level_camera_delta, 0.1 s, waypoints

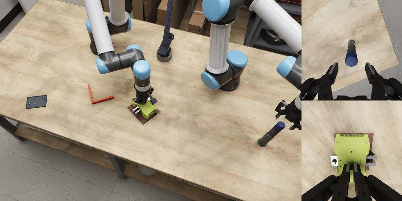R -49 1123 657, 0 100 0, -75 0 -66, 7. L 574 955 453, 0 100 0, 65 0 -76, 62. Camera 1221, -1 86 51, 100 1 0

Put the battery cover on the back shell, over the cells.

R500500500500500500515 L500500500500500500500
